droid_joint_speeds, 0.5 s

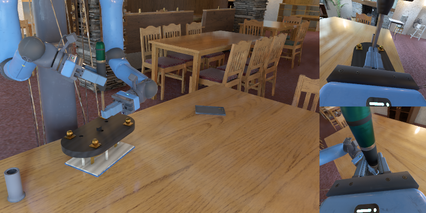R joints -2 -6 126 54 -82 129, 456 -21 291, 38 82 -44, 91 -42 0, 30. L joints -3 -6 91 81 -72 89, 453 -10 166, 26 -95 -16, -96 -26 1, 2. Torso joints 724. Base. Camera 1291 -403 573, -74 55 -38, 58 81 3

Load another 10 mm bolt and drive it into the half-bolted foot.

[0.00, 0.00, -0.01, 0.00, 0.00, -0.01, 1.00, 0.00, 0.00, 0.00, 0.00, 0.00, 0.00, 1.00, 0.000, 0.000, 0.000, 0.000]
